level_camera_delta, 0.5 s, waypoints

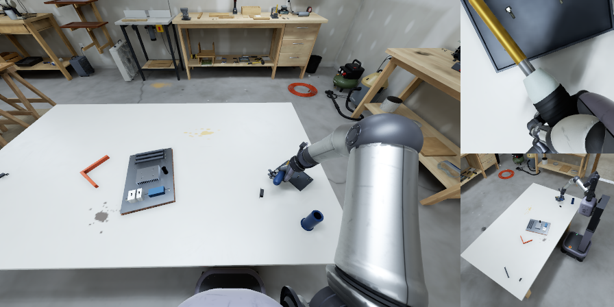R 181 585 396, -80 43 42, 24 87 -43, 0, tips 14 55 98, 18 61 105, 4 32 102, -10 43 100. Base. Head 0 50. Camera 1407, 0 76 65, 100 0 0

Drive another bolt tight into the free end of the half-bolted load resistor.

R500516499502496498500t501514492i499492498m500497498r500500500 B500499500 E503500
